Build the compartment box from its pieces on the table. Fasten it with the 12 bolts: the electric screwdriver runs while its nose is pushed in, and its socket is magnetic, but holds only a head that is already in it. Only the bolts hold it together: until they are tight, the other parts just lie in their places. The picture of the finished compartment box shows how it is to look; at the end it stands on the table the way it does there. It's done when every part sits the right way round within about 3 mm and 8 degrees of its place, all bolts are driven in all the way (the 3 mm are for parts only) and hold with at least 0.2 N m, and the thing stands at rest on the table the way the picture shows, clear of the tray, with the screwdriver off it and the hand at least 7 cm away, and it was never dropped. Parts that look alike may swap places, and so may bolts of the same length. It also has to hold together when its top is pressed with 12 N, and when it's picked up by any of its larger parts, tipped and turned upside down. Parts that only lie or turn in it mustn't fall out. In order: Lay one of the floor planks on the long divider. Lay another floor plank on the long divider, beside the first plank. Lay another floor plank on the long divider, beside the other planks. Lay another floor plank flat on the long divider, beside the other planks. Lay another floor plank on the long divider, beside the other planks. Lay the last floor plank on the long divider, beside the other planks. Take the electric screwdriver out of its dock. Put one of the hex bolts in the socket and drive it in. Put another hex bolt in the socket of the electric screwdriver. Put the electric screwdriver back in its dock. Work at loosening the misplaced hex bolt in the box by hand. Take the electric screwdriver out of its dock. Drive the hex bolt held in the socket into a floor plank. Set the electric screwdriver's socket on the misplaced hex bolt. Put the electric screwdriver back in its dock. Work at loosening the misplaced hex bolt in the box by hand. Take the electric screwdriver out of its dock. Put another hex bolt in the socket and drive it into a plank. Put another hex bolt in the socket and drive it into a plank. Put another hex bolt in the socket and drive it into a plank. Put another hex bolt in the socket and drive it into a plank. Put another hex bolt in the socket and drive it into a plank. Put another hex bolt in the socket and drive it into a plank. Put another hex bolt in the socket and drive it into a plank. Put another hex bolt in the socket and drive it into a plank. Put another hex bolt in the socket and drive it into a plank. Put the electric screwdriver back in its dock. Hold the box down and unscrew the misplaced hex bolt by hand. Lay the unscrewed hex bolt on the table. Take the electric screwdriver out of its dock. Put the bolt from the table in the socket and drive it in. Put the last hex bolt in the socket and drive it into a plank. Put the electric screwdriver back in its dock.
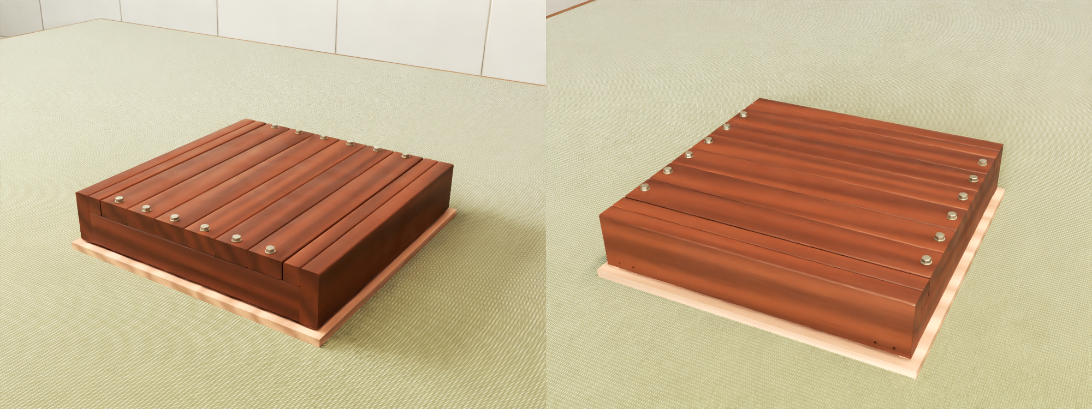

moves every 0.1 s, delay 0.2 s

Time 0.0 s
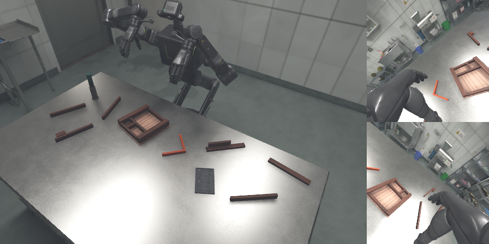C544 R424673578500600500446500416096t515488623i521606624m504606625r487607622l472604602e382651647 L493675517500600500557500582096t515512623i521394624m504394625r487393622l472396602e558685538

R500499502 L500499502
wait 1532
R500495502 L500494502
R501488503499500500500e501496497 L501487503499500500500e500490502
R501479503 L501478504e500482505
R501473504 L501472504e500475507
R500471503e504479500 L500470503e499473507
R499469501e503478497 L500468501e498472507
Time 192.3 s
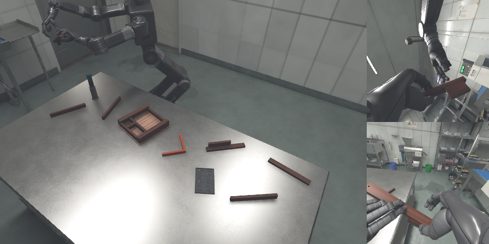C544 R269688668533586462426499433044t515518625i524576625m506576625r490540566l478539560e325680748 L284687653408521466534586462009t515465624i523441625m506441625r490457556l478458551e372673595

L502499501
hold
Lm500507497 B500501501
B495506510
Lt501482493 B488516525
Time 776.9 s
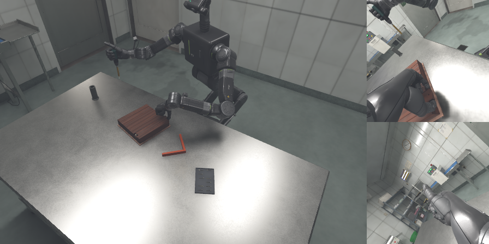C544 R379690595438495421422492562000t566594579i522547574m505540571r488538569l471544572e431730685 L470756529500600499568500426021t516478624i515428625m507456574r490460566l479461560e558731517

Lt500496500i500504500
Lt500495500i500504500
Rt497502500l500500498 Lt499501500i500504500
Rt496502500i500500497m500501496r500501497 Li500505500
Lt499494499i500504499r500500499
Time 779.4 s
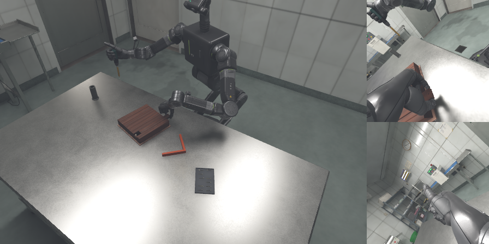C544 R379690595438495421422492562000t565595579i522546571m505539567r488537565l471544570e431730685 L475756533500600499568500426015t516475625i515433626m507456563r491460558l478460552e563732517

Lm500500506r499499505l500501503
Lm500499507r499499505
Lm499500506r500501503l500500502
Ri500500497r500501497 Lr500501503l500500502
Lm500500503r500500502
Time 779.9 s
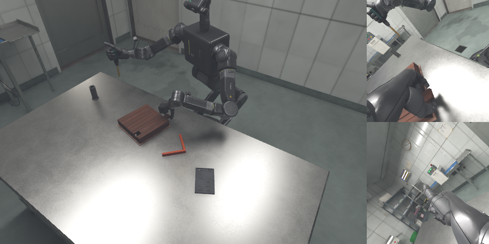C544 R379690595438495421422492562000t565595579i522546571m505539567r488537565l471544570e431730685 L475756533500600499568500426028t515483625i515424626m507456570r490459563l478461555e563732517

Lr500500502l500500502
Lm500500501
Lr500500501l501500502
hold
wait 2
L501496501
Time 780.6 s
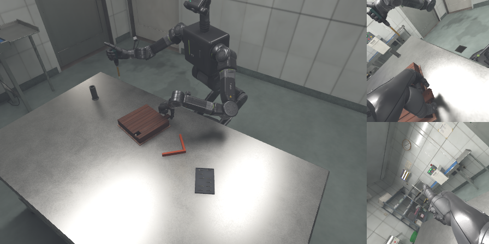C544 R379690595438495421422492562000t565595579i522546571m505539567r488537565l471544570e431730685 L475756533500600499568500426028t515483625i515424626m506456574r490460566l479461559e563732517

L501489501
L500482500t500494500i500506500
L499477498500499500500t500489500i500511500
L497476496500496500500t500488500i500511500
L494478494500493500500t500495499i500505499m500500499
L491482491500490500500t500491498i501510498m500500497r500500498l500500498
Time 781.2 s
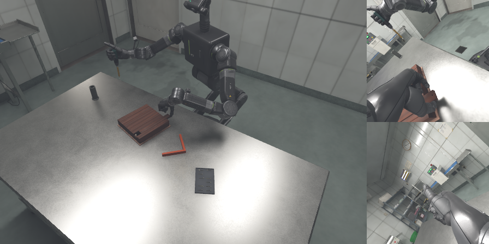C544 R379690595438495421422492562000t565595579i522546571m505539567r488537565l471544570e431730685 L474750533500600500568500427020t515478625i515429626m506457574r490460566l479461559e561730516

L487488487500486501500t501487496i502513496m500500497r500500497
L484493485500484501500i501511497m500500497r500500497l501500497
L483497482500482500500t500494498m500500497r500500497
L483499481500481500500t499509503i498490503m500500502r500500502l500500502
L484500481500481500500m500500502r500500502l500500504
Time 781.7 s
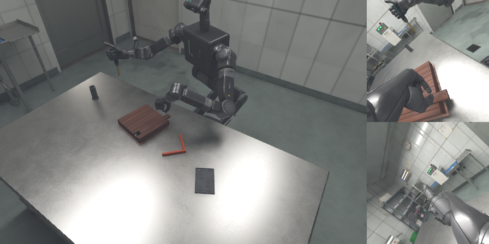C544 R379690595438495421422492562000t565595579i522546571m505539567r488537565l471544570e431730685 L469743527500600500581500442000t516461621i517447622m506457571r490460563l479461557e558727514

L484500482499481501500m500500502l500500503
L484499483499482500500m500500502r500500502
L483499483499481500500
L483499483500481500500
L483499483500481501500m500500501
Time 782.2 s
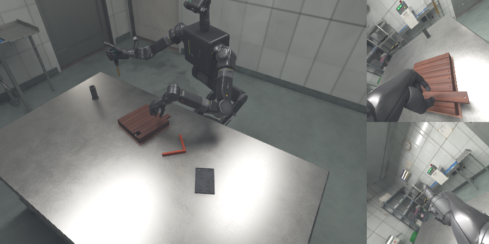C544 R379690595438495421422492562000t565595579i522546571m505539567r488537565l471544570e431730685 L461743518500600500595500469008t515469624i515437625m506456572r490460565l479461559e553727514

L483498482499481501500
L483498482499481500500
L483499482499481500500
L484499482500481500500
L484499483500481501500
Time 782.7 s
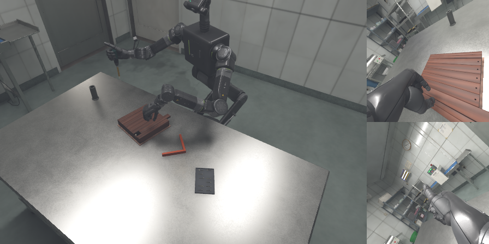C544 R379690595438495421422492562000t565595579i522546571m505539567r488537565l471544570e431730685 L451743507500600500600500506009t515470624i515437625m506457574r490460566l479461559e546727515

L483498482499481501500
L482499482499481500500
L482498482499482500500
L483499483499482500500
L485500484499483500500
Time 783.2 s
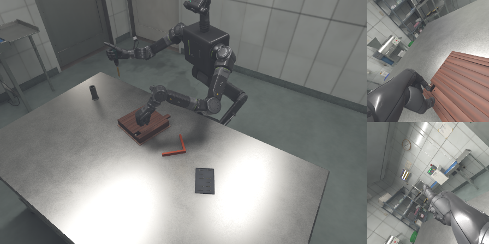C544 R379690595438495421422492562000t565595579i522546571m505539567r488537565l471544570e431730685 L442743497500600500592500539009t515470624i515437625m506457574r490460566l479461559e536725517

L487503486500484500500
L490505489500487501500
L493506492499491501500
L496507494499495500500
L499506497
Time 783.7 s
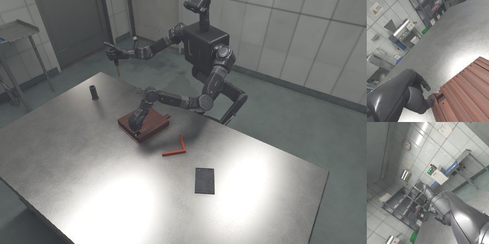C544 R379690595438495421422492562000t565595579i522546571m505539567r488537565l471544570e431730685 L434745489500600500577500564009t515470624i515437625m506457574r490460566l479461559e526722520

L501504499500499500500
hold
hold
hold
hold
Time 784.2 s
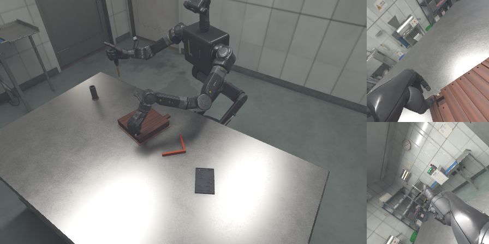C544 R379690595438495421422492562000t565595579i522546571m505539567r488537565l471544570e431730685 L433748488501600500574500568009t515470624i515437625m506457574r490460566l479461559e525722522

hold
hold
hold
hold
hold
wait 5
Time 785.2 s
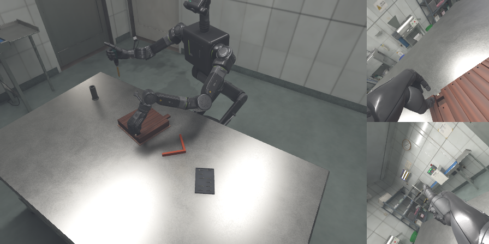C544 R379690595438495421422492562000t565595579i522546571m505539567r488537565l471544570e431730685 L433748488501600500574500568009t515470624i515437625m506457574r490460566l479461559e525723522

hold
hold
hold
hold
hold
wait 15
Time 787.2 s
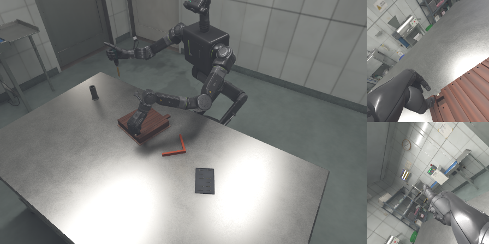C544 R379690595438495421422492562000t565595579i522546571m505539567r488537565l471544570e431730685 L433748488501600500574500568009t515470624i515437625m506457574r490460566l479461559e525722522

hold
hold
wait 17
L500501501t500498500i500502500
L499503503t500492498i501508498m500500498r500499498l500500499
L497505504t501485495i502515495m500500497r500500497l500500497
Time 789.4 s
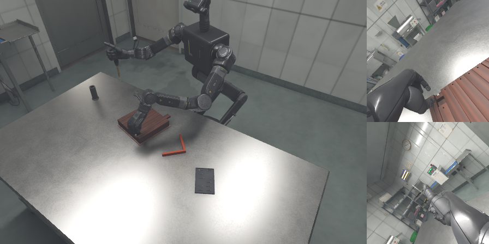C544 R379690595438495421422492562000t565595579i522546571m505539567r488537565l471544570e431730685 L433748488501600500574500568009t515470624i515437625m506457574r490460566l479461559e525722522

L497506505500499501500t501484495i502515495m500500497
L498507504t501491497i501508497m500500497r500500497l501500497
L499507503t500495499i500504499m500500497r500500497
L499505501t499509503i498491503m500500502r500500502l500500502
L500505500m500500502r499499504l500500504
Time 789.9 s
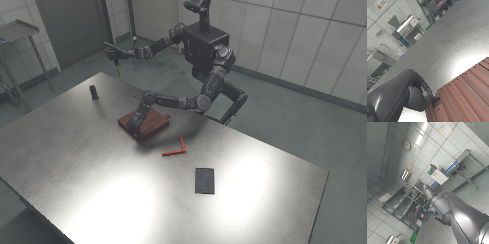C544 R379690595438495421422492562000t565595579i522546571m505539567r488537565l471544570e431730685 L432751489500600500573500568000t516459621i517448622m506456571r491460563l479461556e524724523

L501505500m500500502
L501505500m500500502r500500502
L501503500i500499500
L501502500m500500502
hold
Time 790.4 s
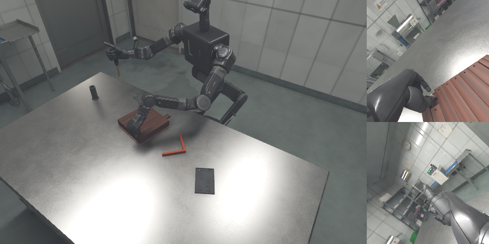C544 R379690595438495421422492562000t565595579i522546571m505539567r488537565l471544570e431730685 L431754489500600500573500568004t515467624i515439625m507456573r490460566l479461559e524725524

hold
hold
hold
hold
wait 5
Lt500497500i500502500
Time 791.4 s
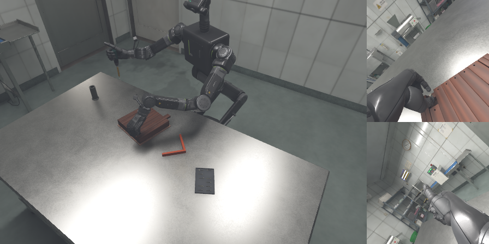C544 R379690595438495421422492562000t565595579i522546571m505539567r488537565l471544570e431730685 L431755489500600500573500568005t515468624i516439625m507456574r490460566l479461559e524725524

Lt500495500i500504500
Lt500495500
Lt501500500i500504500
Lt500501499i500504500
Li501505500
L501499500i501505500
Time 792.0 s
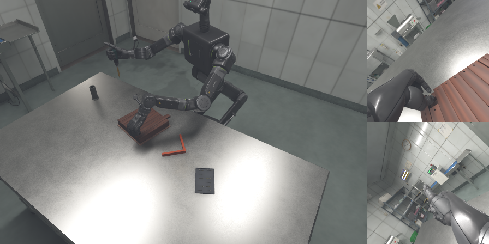C544 R379690595438495421422492562000t565595579i522546571m505539567r488537565l471544570e431730685 L431755489500600500573500568000t515465625i516443625m507456574r490460566l479461559e524725524

Lt500496499i500503498
Lt501489498i502509496m500500497r500500497l500500498
Lt502483495i503515493
Lm500500497r500500497l500500497
Lt501484494i502515493m500500497r500500497
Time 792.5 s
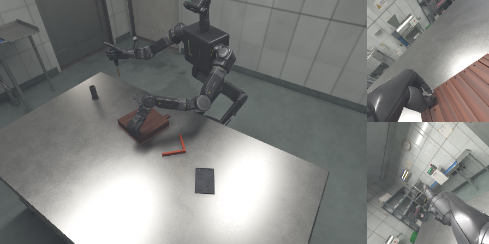C544 R379690595438495421422492562000t565595579i522546571m505539567r488537565l471544570e431730685 L431755489500600500573500568000t515465624i517447625m507456574r490460566l479461559e524725524

Li501513494m500500497r500500497l501499498
Rt493504500 Li500508496m500500497r500500497l501499498
Rt494503499i500500497m500501497r500501497 Lt502495498i499502499m500500497r500500497l500500498
Rt494503499l500500499 Lt502498500i499498501m500500497r500499498l500500498
Rm500501497 Lt502498500m500500499l500500499
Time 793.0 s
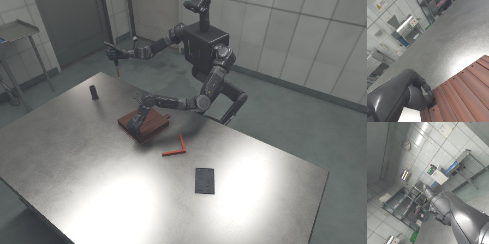C544 R379690596438495421422492562000t565595579i522546570m505539566r488536564l471544570e431730685 L431754490500600500573500568000t514459622i519454622m507456569r490460561l479460556e524725524

Rt501500501m500501497r500501497 Lt501496499i499499500m500500501r499499501
Rt505498501l500500499 Lt502494498i500501500l500500501
Rt504498501m500501497 Lt502493498i500502500r500499500
Rt496502499i500500497r500501497 Lt502492498i500504499m500500499l500499500
Rt495502499i500500498m500501497l500500499 Lt502491497
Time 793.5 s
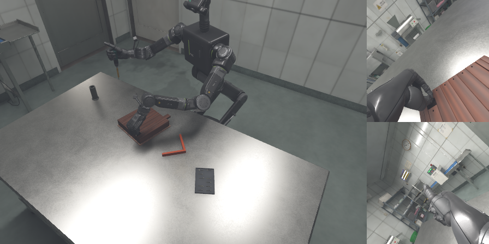C544 R379690596438495421422492562000t564596580i522545569m505538565r488535563l471544570e431730685 L431754490499600500573501568000t514461623i518454623m507456567r490459560l479460554e524725524

Rt495503499r500500498 Lt503489497i501505498m500499498r500500499l500500499
Rt495502499i500500498m500501497r500501497 Lt503488496i501506497l500500499
Rt495502499m500501497l500500499 Lt503487496i501507497r500499498
Ri500500498r500501497 Lt503486495i501508496m500500499l500499499
Li502509496m500500498l500499498
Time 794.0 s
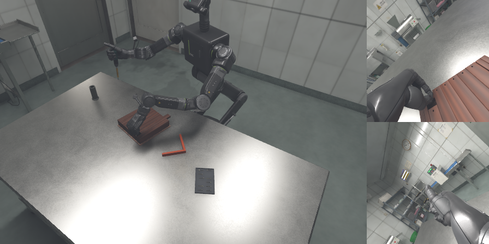C544 R379690595438495421422492562000t558599579i522545567m505538563r488535561l471544568e431730685 L431754490499600500573501568000t514460623i518455623m507455565r490458558l479459553e524725524

Ri500500497 Lr499500499
Rt499500500i500500498m500503495r500502496 L499498501500500501500i500502499r499500499
Ri500500498 Lt506496499m500500499
Ri500500498 L499497501
Ri500500498m500502496r500502497
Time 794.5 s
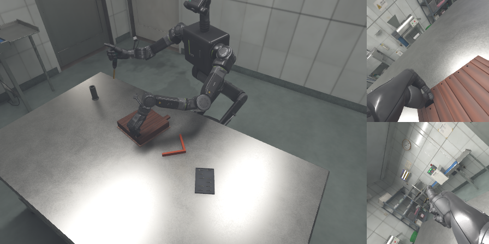C544 R379690595438495421422492562000t555600578i522545564m505535565r488533562l471544571e431730685 L431754490499600500573501568000t511450619i519463619m507455564r490457556l478458551e524725524

Ri501500498
R502498501i501500498r500502497 Lt505497499i500501500
Ri500500498m500502496 Lt506489495i502508495
Ri500501498r500502497 Lt506488494i502509494
Ri500501498 Lt506487494i502509494
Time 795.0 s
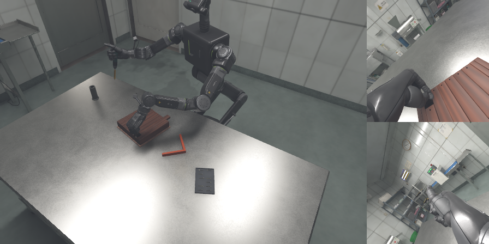C544 R379690595438495421422492562000t554600578i523545561m505536563r488533560l471544569e431730685 L430753490498600500573501568000t512449619i519463619m507455563r489457556l478458551e524725524

Ri500501498m500503496r500502497 Lt506487494i502508495
Lt506487493i502509494
Ri500501498
Rr500502497
Ri500501498
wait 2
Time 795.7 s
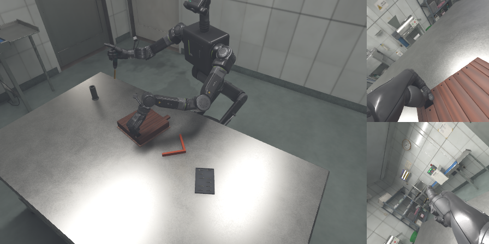C544 R379690595438495421422492562000t554600578i523546557m505535562r489533560l471544569e431730685 L430753490498600500573501568000t512446618i520466617m507455563r489457556l478458551e524725524

hold
hold
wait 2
Li502508495
hold
hold
